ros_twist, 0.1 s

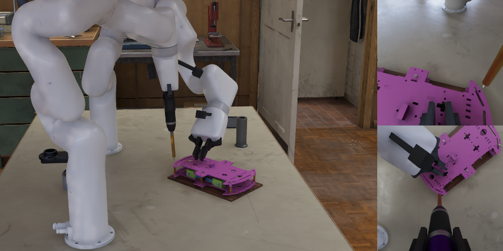R 282 7 264, 7 13 -99, 6 -99 -12, 31. L 381 44 85, -41 -65 -64, -84 54 0, 12. Camera 208 -1636 709, 8 95 -30, 100 -8 0

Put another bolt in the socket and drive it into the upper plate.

right_twist: {linear: {x: 0.000, y: 0.000, z: -0.005}, angular: {x: 0.00, y: 0.00, z: 0.00}}
right_gripper: {position: 0.019}
left_twist: {linear: {x: 0.002, y: -0.001, z: -0.006}, angular: {x: 0.00, y: 0.00, z: 0.00}}
left_gripper: {position: 0.012}
